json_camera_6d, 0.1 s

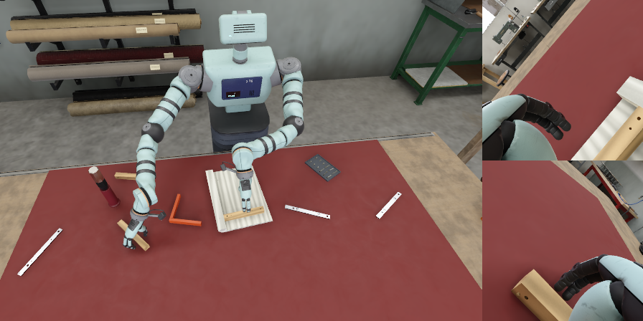R -395 308 1009, -1 66 75, -63 58 -52, 45, tips 12 11 104, 20 68 106, 5 68 105. L 14 169 1032, 2 67 74, -19 -72 66, 45, tips 13 -10 104, 20 -68 105, 6 -68 105. Base. Camera 981, 1 -66 -75
{"right": {"position": [-0.395, 0.308, 1.009], "rotation": [0.779, 0.474, -0.410, -0.627, 0.579, -0.522], "gripper": 0.045, "thumb": [0.012, 0.011, 0.104], "index": [0.020, 0.068, 0.106], "middle": [0.005, 0.068, 0.105]}, "left": {"position": [0.014, 0.169, 1.032], "rotation": [-0.982, 0.152, -0.114, -0.190, -0.723, 0.664], "gripper": 0.045, "thumb": [0.013, -0.010, 0.104], "index": [0.020, -0.068, 0.105], "middle": [0.006, -0.068, 0.105]}, "base": [0.000, 0.000, 0.000]}

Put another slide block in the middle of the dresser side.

{"right": {"position": [-0.395, 0.308, 1.009], "rotation": [0.779, 0.474, -0.410, -0.627, 0.579, -0.522], "gripper": 0.035, "thumb": [0.012, 0.016, 0.104], "index": [0.020, 0.063, 0.106], "middle": [0.005, 0.063, 0.105]}, "left": {"position": [0.014, 0.170, 1.032], "rotation": [-0.982, 0.152, -0.114, -0.190, -0.723, 0.664], "gripper": 0.045, "thumb": [0.013, -0.010, 0.104], "index": [0.020, -0.068, 0.105], "middle": [0.006, -0.067, 0.106]}, "base": [0.000, 0.000, 0.000]}
